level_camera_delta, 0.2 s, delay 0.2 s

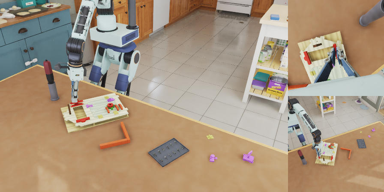R -355 704 1072, -16 98 -7, -42 0 91, 7. Base. Camera 773, 0 54 84, 100 0 0

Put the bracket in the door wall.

R499502500500500500493 B500500500
